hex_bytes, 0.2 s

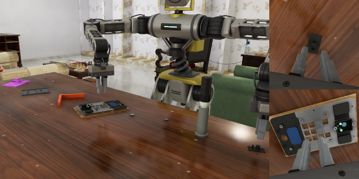R -150 339 1143, 0 100 -1, -89 0 -46, 17. L 425 372 773, 0 100 0, -29 0 -96, 25. Base. Camera 1194, 0 28 96, 100 -2 0

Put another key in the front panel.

91F71D7FF80C7EE651D7A800800800800800800C53800800800
